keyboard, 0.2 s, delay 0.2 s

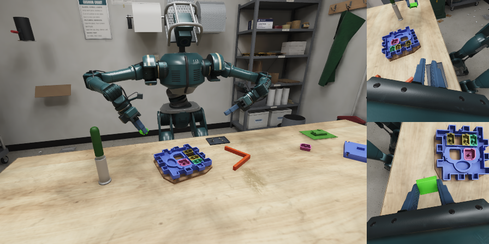R -196 329 781, 48 87 12, 57 -20 -79, 39. L 220 298 915, -84 51 -15, 3 33 95, 13. Base. Camera 466, -1 35 94, 100 2 0

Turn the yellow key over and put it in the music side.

R> d46 r11 w12 i6 e3 l10 x10 L> a21 r7 s13 i4 q2 j10
